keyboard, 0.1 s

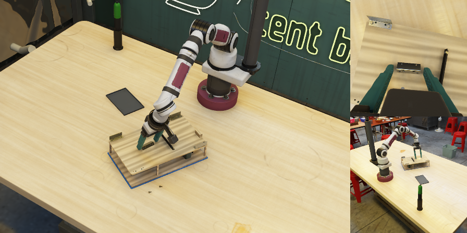R -30 1211 1229, -21 94 27, 80 0 60, 60. Camera 1301, 4 66 75, 100 -5 0

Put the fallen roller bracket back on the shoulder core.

> f2
